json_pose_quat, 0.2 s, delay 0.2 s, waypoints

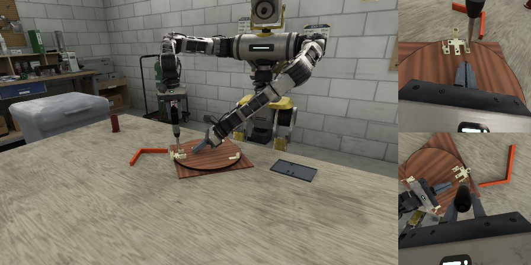R 530 -220 190, -5 1 -100, 45 -89 -3, 30. L 493 -153 34, 36 -70 -61, -90 -44 -2, 2. Base. Camera 1280 328 481, -80 -47 -37, -49 87 -4
{"right": {"position": [0.530, -0.220, 0.190], "rotation": [0.010, -0.972, -0.232, 0.024], "gripper": 0.030}, "left": {"position": [0.493, -0.153, 0.034], "rotation": [0.226, 0.761, -0.477, 0.377], "gripper": 0.002}, "base": [0.000, 0.000, 0.000]}

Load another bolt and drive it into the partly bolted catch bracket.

{"right": {"position": [0.533, -0.219, 0.187], "rotation": [0.018, -0.972, -0.232, 0.018], "gripper": 0.000}, "left": {"position": [0.488, -0.151, 0.015], "rotation": [0.223, 0.769, -0.482, 0.357], "gripper": 0.000}}
